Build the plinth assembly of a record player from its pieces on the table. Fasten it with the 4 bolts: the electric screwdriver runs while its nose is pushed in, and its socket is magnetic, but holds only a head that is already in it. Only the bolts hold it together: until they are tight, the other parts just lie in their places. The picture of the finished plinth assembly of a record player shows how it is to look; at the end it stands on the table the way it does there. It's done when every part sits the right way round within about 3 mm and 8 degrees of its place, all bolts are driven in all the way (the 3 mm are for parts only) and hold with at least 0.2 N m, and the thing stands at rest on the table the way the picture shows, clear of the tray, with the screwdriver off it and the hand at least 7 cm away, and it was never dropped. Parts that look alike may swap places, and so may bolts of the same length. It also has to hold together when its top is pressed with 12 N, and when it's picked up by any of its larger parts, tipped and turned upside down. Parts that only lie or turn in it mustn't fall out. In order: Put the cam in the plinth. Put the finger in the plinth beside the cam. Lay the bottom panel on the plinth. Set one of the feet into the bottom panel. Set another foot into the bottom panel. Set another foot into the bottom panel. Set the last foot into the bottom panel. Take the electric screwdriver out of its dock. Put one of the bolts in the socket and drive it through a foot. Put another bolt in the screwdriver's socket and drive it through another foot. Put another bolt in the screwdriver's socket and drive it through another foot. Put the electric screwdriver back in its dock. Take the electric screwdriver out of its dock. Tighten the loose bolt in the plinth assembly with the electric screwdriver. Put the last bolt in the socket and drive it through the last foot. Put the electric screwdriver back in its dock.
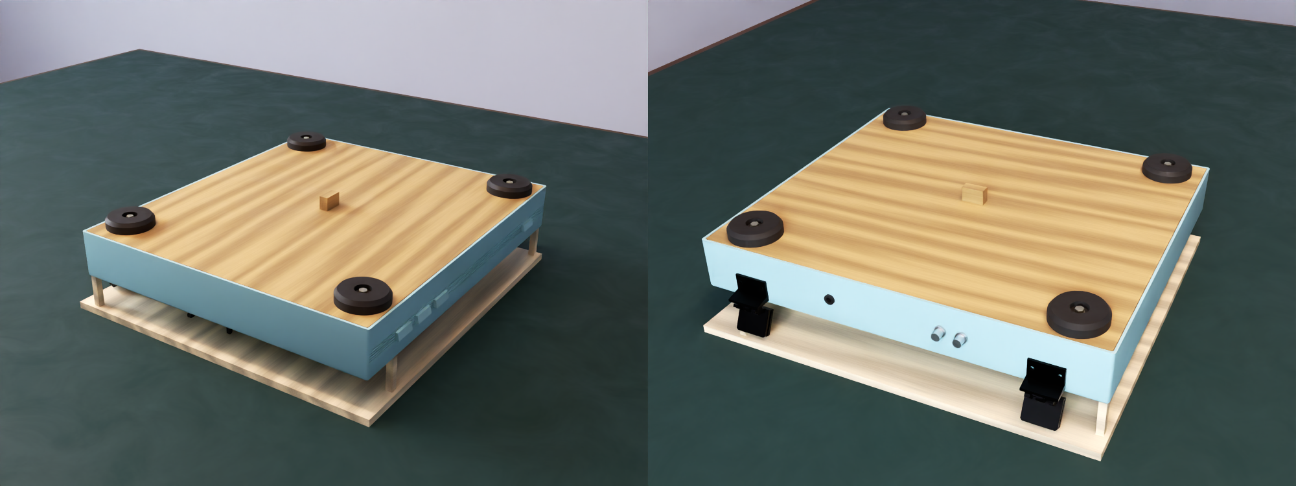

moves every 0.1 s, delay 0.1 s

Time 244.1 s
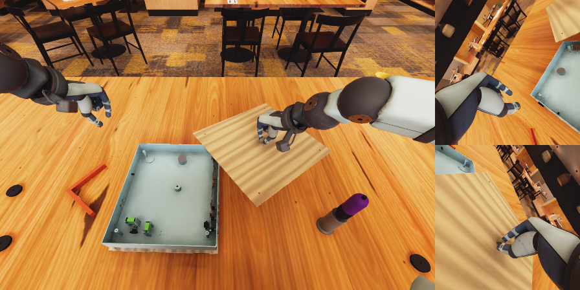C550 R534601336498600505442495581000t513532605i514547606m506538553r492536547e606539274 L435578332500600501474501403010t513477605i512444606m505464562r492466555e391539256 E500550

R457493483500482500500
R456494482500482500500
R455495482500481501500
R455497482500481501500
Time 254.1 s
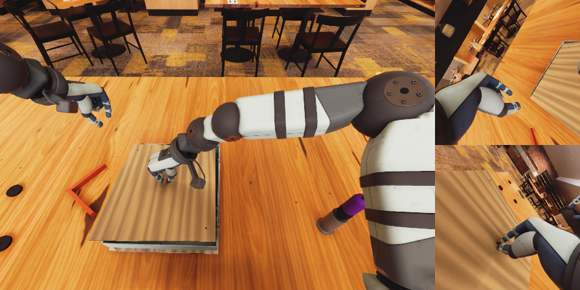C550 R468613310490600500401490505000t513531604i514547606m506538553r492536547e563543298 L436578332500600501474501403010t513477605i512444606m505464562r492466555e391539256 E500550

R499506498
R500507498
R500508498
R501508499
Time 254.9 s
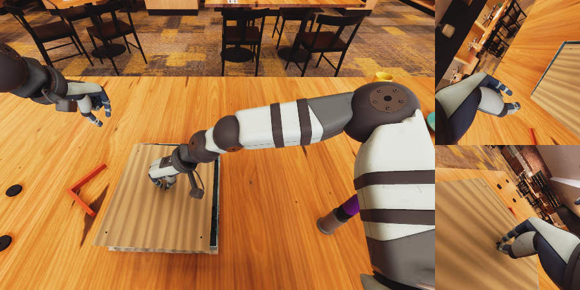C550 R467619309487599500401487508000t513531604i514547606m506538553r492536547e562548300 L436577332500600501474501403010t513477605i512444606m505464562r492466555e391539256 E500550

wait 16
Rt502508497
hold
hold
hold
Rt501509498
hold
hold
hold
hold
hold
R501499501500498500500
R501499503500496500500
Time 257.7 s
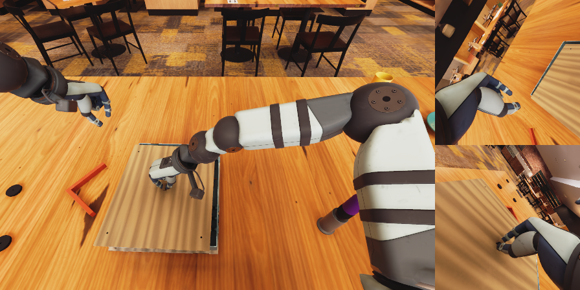C550 R467620309487599500401487508000t513532605i514547606m506538553r492536547e562548300 L436577332500600501474501403010t513477605i512444606m505464562r492466555e391539256 E500550

R501500505500495500500
R501500505500495500500
R502500502
R503499500
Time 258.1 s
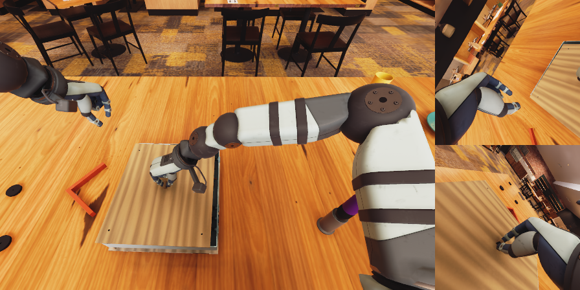C550 R467620311487599499401487501000t513532605i514547606m506538553r492536547e562548300 L436577332500600501474501403010t513477605i512444606m505464562r492466555e391539256 E500550

R504499499500501501500
R505499499500502501500
R506500499500502500500
R506500499
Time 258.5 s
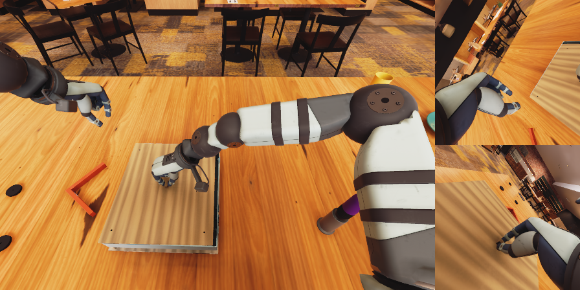C550 R468620312487599499401487502000t513532605i514547606m506538553r492536547e563549300 L436577332500600501474501403010t513477605i512444606m505464562r492466555e391539256 E500550

R506499499501502500500
R505499499
R505500499500502500500
R504501499
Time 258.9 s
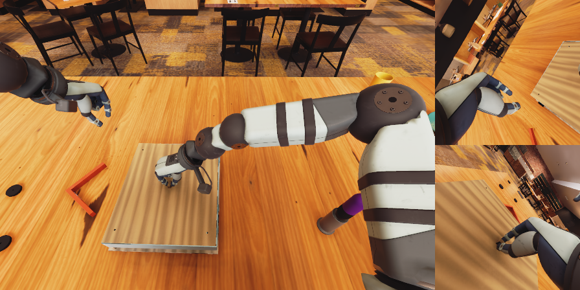C550 R470620312487599500401487504000t513532605i514547606m506538553r492536547e565548300 L436577332500600501474501403010t513477605i512444606m505464562r492466555e391539256 E500550

R502502500500502500500i501490496
R501502501
hold
R500501500
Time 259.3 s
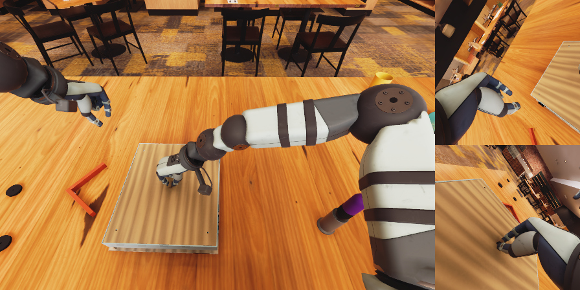C550 R471621312487599500401487507000t513533605i513548606m506538553r492536547e566548300 L436577332500600501474501403010t513477605i512444606m505464562r492466555e391539256 E500550

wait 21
Rt500507497
hold
hold
hold
R501501499
hold
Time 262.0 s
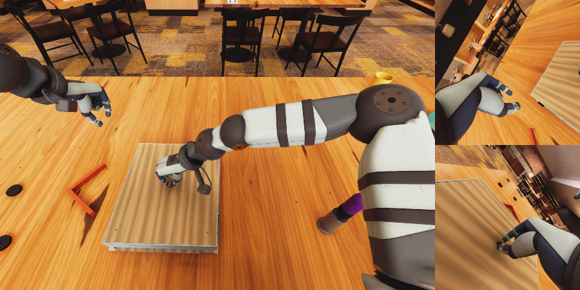C550 R470621312487599500401487507000t513532604i513547606m506538553r492536547e565548300 L436577332500600501474501403010t513477605i512444606m505464562r492466555e391539256 E500550

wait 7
Rt500506498i501492497
Rt500502499i500497499
Rt500499500i500501500
hold
Rt500499500i500501500
Rt500498500i500501500
Rt500496500i500502499
Rt499491500i499507499m500500502r500499502
R501501499t499486501i499508500m500497504r500499504
Rt499485501m500500505r500499504
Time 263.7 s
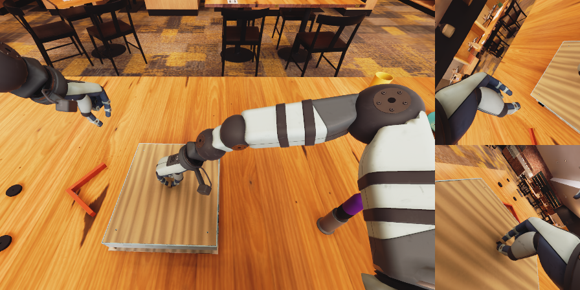C550 R470621312487599501401487507002t513530603i513551605m506538553r492536548e565548300 L436577332500600501474501403010t513477605i512444606m505464562r492466555e391539256 E500550

Rt500486501m500498505r500499505
Rt500488501m499501506r500499504
R502501499t500490501r500499504
R502495499r500500502
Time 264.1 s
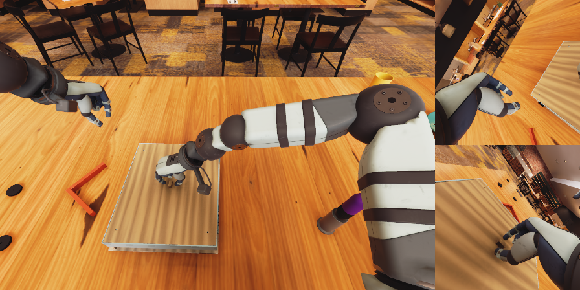C550 R470621312487599501401487507014t513521603i512558606m506536559r492534553e565548300 L436577332500600501474501403010t513477605i512444606m505464562r492466555e391539256 E500550

R502488499
R505479499500501500500t499500501m500500501
R511475500500504500500t500506500e513489494
R523477503500508500500t500508500
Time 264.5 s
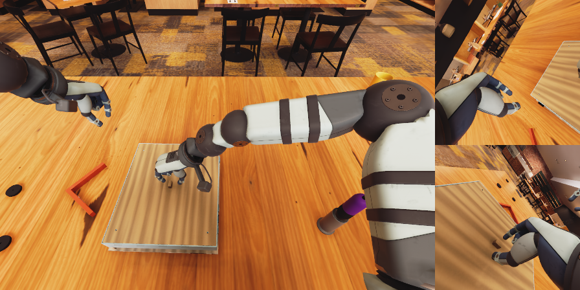C550 R471616312487599500401487507022t512513604i512558606m505537562r492534555e566545298 L436577332500600501474501403010t513477605i512444606m505464562r492466555e391539256 E500550

R536481506500512499500
R544483508500515498500
R545483508500516498500
R545484508499516498500
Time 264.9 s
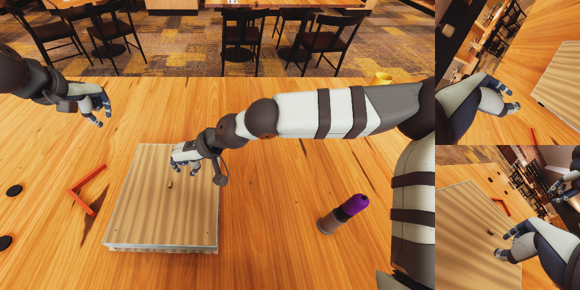C550 R484608315489599502403489523014t513520605i512558606m505536562r492534555e579540293 L436578332500600501474501403010t513477605i512444606m505464562r492466555e391539256 E500550

R545484508499516498500
R546484508499516498500e533496477
R547484509499516498500
R547484508499516499500
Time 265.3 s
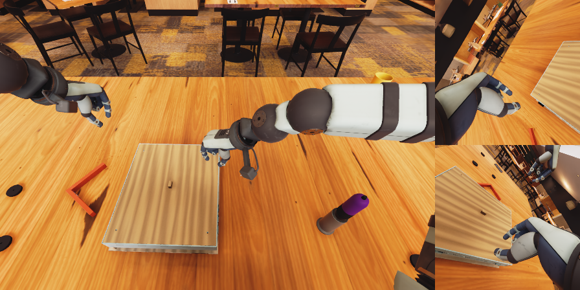C550 R503601319492600503411491546014t513521605i512558606m505536562r492534555e593536283 L435578332500600501474501403010t513477605i512444606m505464562r492466555e391539256 E500550

R546483507499516498500
R546482507499517498500
R546482508499517498500
R546483508499516498500
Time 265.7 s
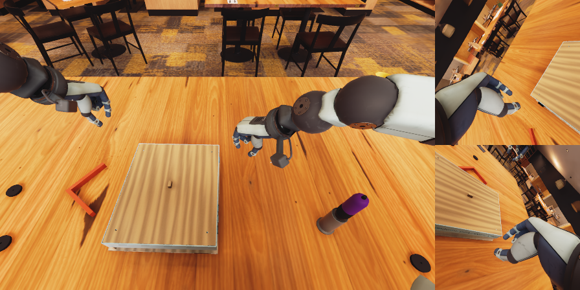C550 R523594323495600504425494566014t513521605i512558606m505536562r492534555e604535272 L435578332500600501474501403010t513477605i512444606m505464562r492466555e391539256 E500550

R546483508499516498500e517504480
R546483508499516499500
R545483508499516499500
R545483508499516498500
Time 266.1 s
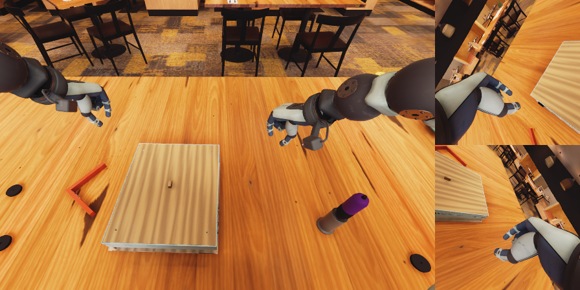C550 R542587326497600503442496582014t513521605i512558606m505536562r492534555e612537263 L435577332500600501474501403010t513477605i512444606m505464562r492466555e391539256 E500550

R543484508498516498500
R541486507498515499500
R538487506499514499500
R529489504499511499500
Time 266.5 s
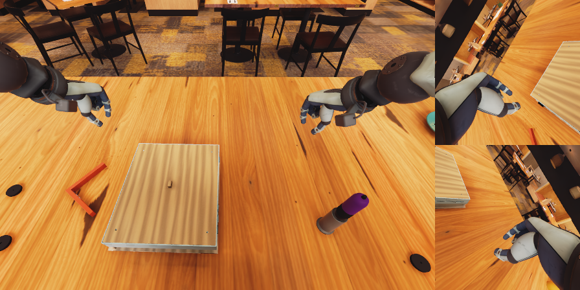C550 R561581330499600501463499593014t513521605i512558606m505536562r492534555e615537257 L435577332500600501474501403010t513477605i512444606m505464562r492466555e391539256 E500550

R520492503499507499500
R510495501500504499500
hold
hold
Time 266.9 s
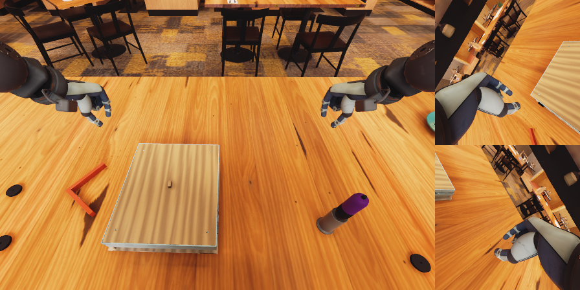C550 R570577332500600500474500597014t513521605i512558606m505536562r492534555e615536255 L435577332500600501474501403010t513477605i512444606m505464562r492466555e390539256 E500550

hold
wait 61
Lt500503500i500496500
Lt500512501i500486501
Lt500524501i500474500
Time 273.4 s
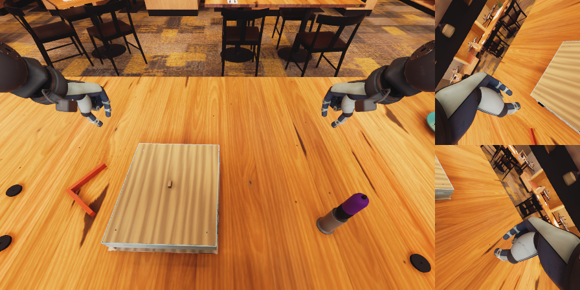C550 R570577332500600500474500597014t513521605i512558606m505536562r492534555e615536255 L435577332500600501474501403011t513477605i513444606m505464562r492466555e391539256 E500550

Lt500529499i500472498
Lt500523497i500480497
hold
hold
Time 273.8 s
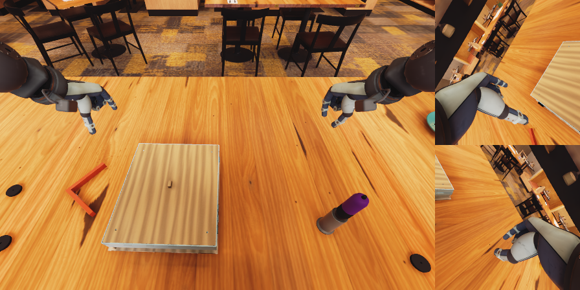C550 R570577332500600500474500597014t513521605i512558606m505536562r492534555e615536255 L435577332500600501474501403053t513505605i512415605m505464562r492466555e391539256 E500550

hold
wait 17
L499500499t500494501i500502501
L493503497t500491499i500505501
L485507496500499500500t500488495i500508500
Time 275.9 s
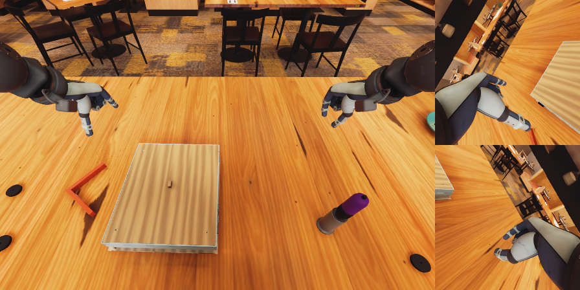C550 R570577332500600500474500597014t513521605i512558606m505536562r492534555e615536255 L435577332500600501474501403059t512509604i512412604m505464562r492466555e390539256 E500550

L475513495500498500500t500488490i500510495
L466517494500497500500t500490488i500510490
L460520493500497500500t500496493i500510487
L459521492500497500500t500497495i500503494
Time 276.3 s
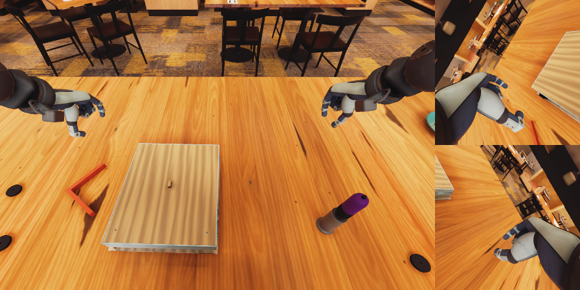C550 R570577332500600500474500597014t513521605i512558606m505536562r492534555e615536255 L425583330500600500477500403037t513494596i512425601m505464562r492466555e386545252 E500550

L459522492500497500500i500502497
L460522493500497500500t500494498i501503501m500500499r500500499
L459523493500496500500t500491499i501508500m500500497r500500497
L458523493500496501500t500490499i501510498
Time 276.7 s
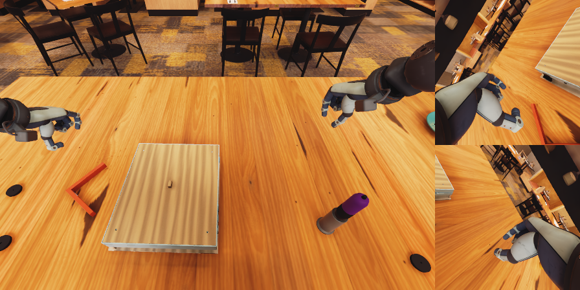C550 R570577332500600500474500597014t513521605i512558606m505536562r492534555e616536255 L408592328501600501481501402031t513490591i513430593m505464562r492466555e380557245 E500550

L458522493500497501500t500503500i500498497m500500501r500500501
L458522493500497500500i499495498
L458522492500496500500
L459522491500496500500
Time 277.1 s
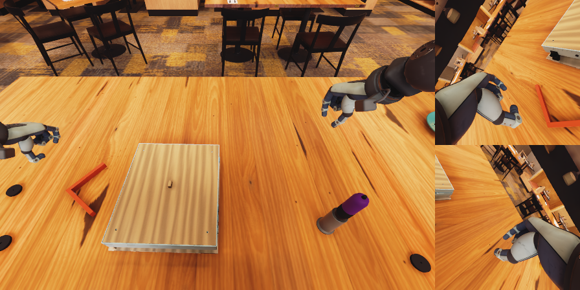C550 R570577332500600500474500597014t513521605i512558606m505536562r492534555e616536255 L390602325501600500486501401026t513487591i513433591m505464561r492466555e377568240 E500550

L459522491500497501500i500499500
L458522491500497501500t500501500
L457521491500497501500
L458520491500496500500
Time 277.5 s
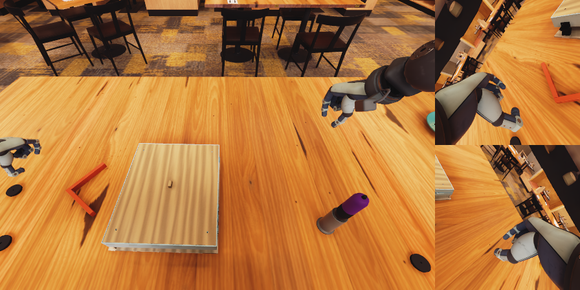C550 R570577332500600500474500597014t513521605i512558606m505536562r492534555e616536255 L372612322500600500491500400030t513490591i513431591m505463562r492466555e377576236 E500550

L459520491500496500500
L459521490500497501500
L459522491500497501500
L462522492500497501500
